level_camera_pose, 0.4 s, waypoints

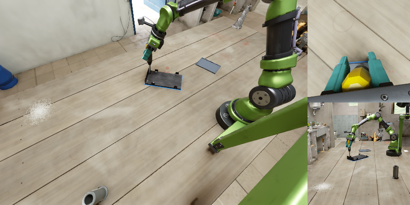R -44 382 538, -47 88 6, 12 0 99, 36. Camera 531, 0 85 52, 100 0 0
R489595384453588506512500599036

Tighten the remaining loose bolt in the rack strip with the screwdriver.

R489595384453588503507500600026
